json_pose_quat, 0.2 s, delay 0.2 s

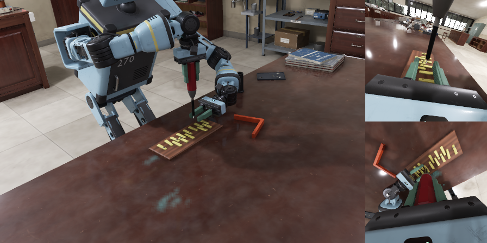R 554 -57 247, -1 0 -100, -35 -94 1, 33. L 550 -43 75, -1 -100 -8, -100 1 0, 35. Base. Camera 1437 -889 731, -66 58 -48, 69 72 -8
{"right": {"position": [0.554, -0.057, 0.247], "rotation": [0.003, 0.984, -0.176, -0.004], "gripper": 0.033}, "left": {"position": [0.550, -0.043, 0.075], "rotation": [0.481, 0.520, -0.522, 0.476], "gripper": 0.035}, "base": [0.000, 0.000, 0.000]}

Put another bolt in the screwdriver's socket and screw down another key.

{"right": {"position": [0.553, -0.097, 0.237], "gripper": 0.000}, "left": {"position": [0.550, -0.050, 0.062], "rotation": [0.430, 0.561, -0.560, 0.431], "gripper": 0.075}}
